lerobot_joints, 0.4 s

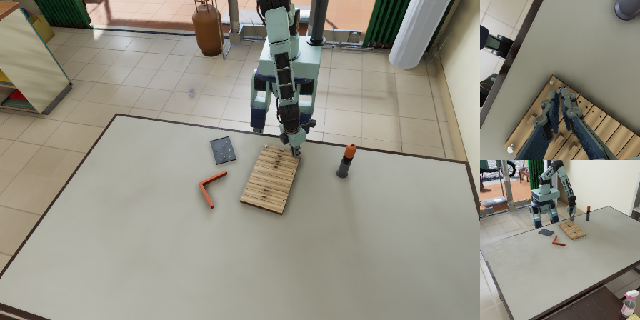R joints 3 48 15 113 -5 27 61, 426 116 54, -13 14 -98, 74 67 0, 6. Torso joints 408. Base. Camera 1201 130 1025, -57 -20 -80, -23 97 -8
{"j1.pos": 2.6, "j2.pos": 47.9, "j3.pos": 15.2, "j4.pos": 113.0, "j5.pos": -5.2, "j6.pos": 26.5, "j7.pos": 61.1, "grip.pos": 5, "t1.pos": 407.9, "forward.pos": 0.0, "left.pos": 0.0, "turn_left.pos": 0.0}

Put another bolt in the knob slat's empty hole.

{"j1.pos": 1.8, "j2.pos": 49.0, "j3.pos": 14.9, "j4.pos": 112.8, "j5.pos": -5.2, "j6.pos": 25.5, "j7.pos": 61.4, "grip.pos": 4, "t1.pos": 407.9, "forward.pos": 0.0, "left.pos": -0.1, "turn_left.pos": 0.0}
